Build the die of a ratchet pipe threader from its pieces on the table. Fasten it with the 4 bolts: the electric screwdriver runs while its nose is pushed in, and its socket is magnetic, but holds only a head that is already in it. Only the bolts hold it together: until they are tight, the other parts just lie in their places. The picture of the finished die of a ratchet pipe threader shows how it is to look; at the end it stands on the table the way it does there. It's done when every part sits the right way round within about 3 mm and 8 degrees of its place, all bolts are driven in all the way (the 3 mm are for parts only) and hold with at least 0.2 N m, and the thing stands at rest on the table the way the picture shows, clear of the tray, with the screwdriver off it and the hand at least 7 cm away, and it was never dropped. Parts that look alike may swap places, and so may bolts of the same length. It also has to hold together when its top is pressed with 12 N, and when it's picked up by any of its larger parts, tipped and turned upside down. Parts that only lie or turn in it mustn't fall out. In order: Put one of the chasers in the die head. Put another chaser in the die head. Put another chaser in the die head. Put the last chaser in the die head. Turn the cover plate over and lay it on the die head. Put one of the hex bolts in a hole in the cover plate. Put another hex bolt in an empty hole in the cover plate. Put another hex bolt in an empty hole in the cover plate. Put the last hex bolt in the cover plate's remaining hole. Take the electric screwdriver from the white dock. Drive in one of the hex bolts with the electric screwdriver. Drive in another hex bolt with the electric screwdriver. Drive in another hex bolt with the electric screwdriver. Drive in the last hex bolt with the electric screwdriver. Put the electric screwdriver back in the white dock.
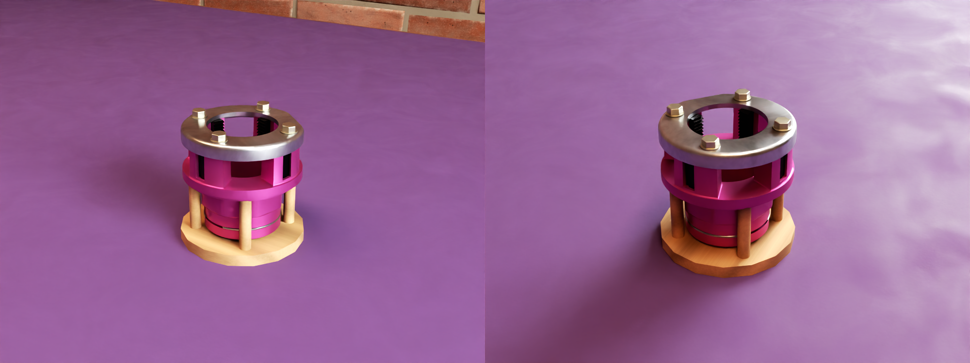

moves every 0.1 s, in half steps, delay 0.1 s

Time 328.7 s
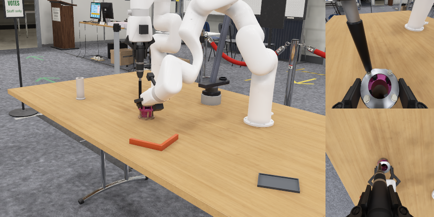C517 R475559633501600500591500542032e495486737 L483611629463550578591500542067e557502633

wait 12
R502502496
R503508495
R502510496
R501510498
R500512500
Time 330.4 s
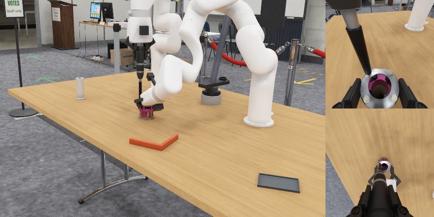C517 R475560632500600500591500542032e495486737 L483611629463550578590500543067e557502633

hold
R499510502
R499508502
R499508502
R499510502
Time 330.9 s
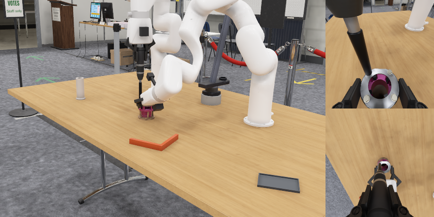C517 R475561632501600500591500542032e494486736 L483611629463550578590500543067e557502633

hold
R499510502
hold
R499510502
R499512502
